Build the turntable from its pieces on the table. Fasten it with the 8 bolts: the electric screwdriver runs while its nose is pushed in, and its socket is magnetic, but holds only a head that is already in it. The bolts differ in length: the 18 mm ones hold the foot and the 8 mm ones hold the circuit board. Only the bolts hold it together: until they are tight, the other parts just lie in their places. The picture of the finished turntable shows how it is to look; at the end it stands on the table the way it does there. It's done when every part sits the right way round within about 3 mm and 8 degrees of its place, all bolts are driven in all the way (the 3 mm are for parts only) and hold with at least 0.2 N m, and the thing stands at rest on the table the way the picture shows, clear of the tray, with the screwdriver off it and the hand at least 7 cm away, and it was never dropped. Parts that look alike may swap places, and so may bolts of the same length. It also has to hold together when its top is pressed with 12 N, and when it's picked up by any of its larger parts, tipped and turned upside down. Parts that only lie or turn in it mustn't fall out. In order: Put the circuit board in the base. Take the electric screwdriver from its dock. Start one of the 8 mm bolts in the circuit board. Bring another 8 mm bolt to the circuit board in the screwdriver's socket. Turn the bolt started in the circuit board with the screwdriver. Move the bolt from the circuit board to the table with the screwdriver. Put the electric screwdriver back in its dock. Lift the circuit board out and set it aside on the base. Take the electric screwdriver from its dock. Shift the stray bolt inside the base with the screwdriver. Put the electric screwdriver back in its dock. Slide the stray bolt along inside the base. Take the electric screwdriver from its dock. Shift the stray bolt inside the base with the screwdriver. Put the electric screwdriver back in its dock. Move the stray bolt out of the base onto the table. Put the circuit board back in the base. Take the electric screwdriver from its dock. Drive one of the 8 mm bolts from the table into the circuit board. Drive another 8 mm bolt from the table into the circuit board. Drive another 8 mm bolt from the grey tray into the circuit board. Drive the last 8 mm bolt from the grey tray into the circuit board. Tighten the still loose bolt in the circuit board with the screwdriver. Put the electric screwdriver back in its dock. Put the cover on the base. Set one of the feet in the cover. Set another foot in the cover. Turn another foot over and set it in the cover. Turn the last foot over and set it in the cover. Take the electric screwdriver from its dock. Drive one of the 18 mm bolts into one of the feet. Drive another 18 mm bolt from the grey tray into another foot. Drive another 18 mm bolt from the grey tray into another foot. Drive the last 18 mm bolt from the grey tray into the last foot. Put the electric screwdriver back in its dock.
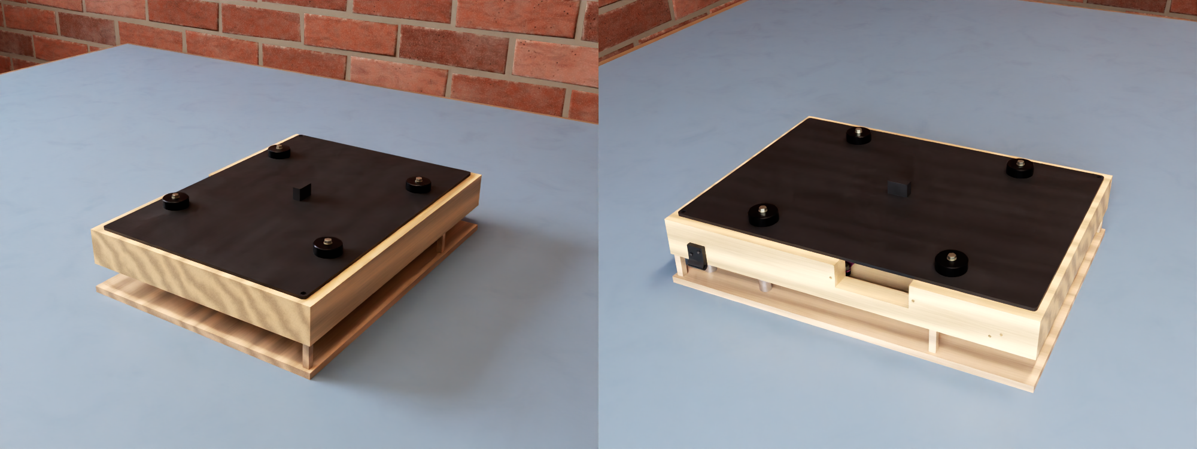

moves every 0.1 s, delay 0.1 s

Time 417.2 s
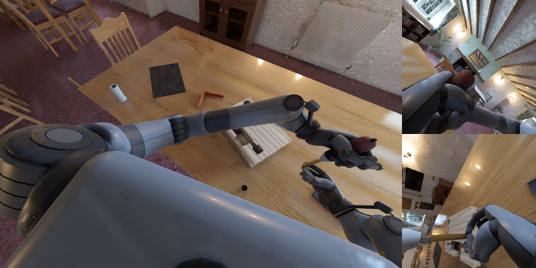C562 R592625283426498567554557562000t517540607i524551609m506544568r487542560e592570159 L594579266508498400400502492000t538441605i524464571m506464570r488468565e477598305 E521562

hold
hold
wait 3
R499500499t502503498m500501499r500500499
Rt502502498
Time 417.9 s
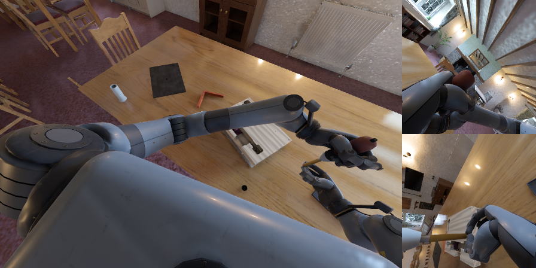C562 R592625283426498567554557562000t517540607i524551609m506544568r487542560e591570159 L594579266508498400400502492000t538441605i524464571m506464570r488468565e477598305 E521562

R499500499t502501499i500498499
R499500499m500499501r500500501 L500501500
R500500499t501501499m500499502
R500500499t501500499i500499499m500499503r500499502
